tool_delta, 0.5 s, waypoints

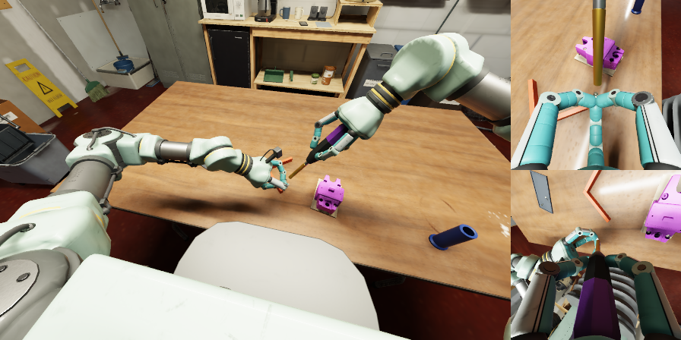R 168 314 319, -52 85 -3, 55 31 -77, 26, tips 0 -20 146, 20 11 146, -17 11 146. L 93 455 316, 78 62 7, 38 -39 -84, 0, tips 0 8 131, 7 -4 131, -6 -4 131. Base. Camera 559, 0 78 63, 100 0 0

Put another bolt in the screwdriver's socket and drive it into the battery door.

R500500499500500503486t502523488i464479472m531487479 L500500500500500500501t500499499i497501498m503502499 B500500500
